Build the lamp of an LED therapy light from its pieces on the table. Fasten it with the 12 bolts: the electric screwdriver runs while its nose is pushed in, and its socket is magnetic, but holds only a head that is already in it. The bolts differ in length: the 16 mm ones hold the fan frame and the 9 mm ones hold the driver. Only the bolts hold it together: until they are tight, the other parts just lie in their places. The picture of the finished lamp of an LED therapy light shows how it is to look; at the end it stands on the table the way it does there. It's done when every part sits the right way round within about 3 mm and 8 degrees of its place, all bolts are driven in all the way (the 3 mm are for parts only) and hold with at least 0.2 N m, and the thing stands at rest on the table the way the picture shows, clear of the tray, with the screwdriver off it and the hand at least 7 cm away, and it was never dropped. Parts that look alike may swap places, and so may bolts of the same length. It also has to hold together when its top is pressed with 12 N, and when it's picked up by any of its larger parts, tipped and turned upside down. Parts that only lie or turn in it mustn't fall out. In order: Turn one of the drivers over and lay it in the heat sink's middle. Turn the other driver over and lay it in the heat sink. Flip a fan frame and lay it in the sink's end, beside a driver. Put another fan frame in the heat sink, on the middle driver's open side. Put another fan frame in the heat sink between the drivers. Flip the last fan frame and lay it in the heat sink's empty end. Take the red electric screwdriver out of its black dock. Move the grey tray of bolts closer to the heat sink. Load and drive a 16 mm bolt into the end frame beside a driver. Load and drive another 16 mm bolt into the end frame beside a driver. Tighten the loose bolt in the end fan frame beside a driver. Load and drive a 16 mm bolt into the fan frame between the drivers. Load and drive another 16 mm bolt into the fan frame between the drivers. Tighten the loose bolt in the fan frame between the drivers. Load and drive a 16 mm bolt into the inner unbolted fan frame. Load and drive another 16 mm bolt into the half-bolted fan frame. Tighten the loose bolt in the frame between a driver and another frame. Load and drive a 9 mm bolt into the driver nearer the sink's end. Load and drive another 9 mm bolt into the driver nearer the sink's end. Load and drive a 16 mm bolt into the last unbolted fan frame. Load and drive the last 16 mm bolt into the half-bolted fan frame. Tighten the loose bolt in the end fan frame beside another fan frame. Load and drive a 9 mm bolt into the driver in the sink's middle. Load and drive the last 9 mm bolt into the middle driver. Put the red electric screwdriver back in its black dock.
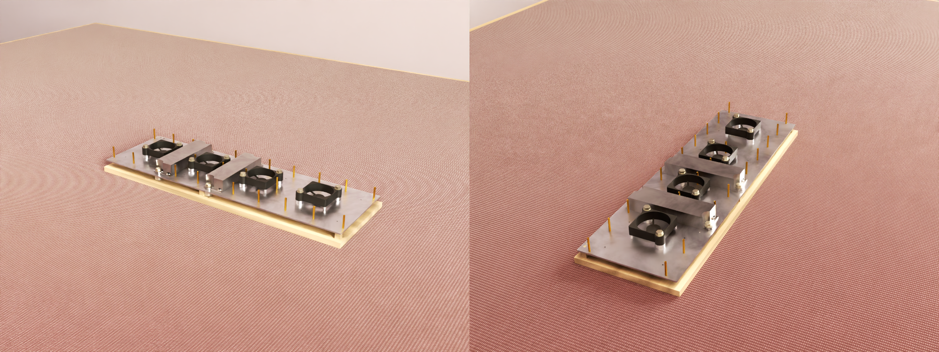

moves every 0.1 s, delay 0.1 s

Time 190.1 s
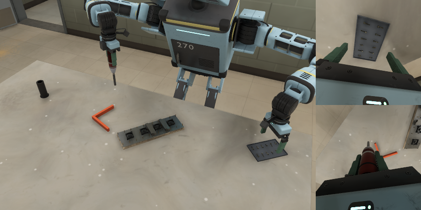C540 R442670534499600500558500419037e413620606 L620719445501600500475500597110e672639497

L499520500500499500500
L500519500
L500518500
L501514500
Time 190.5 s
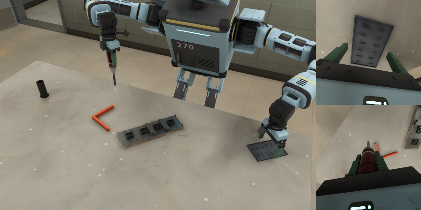C540 R442670534499600500558500419037e413620606 L620727445501600500474500597110e670641495

L501510500
hold
L500501500
L500500500500500500492
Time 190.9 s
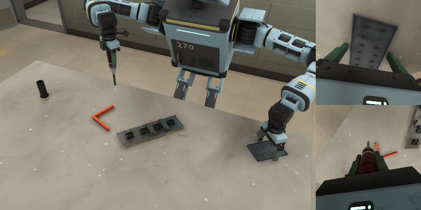C540 R442670534499600500558500419037e413620606 L620730445501600500474500597110e670642494

hold
L500500500500500500492
hold
L500500500500500500492
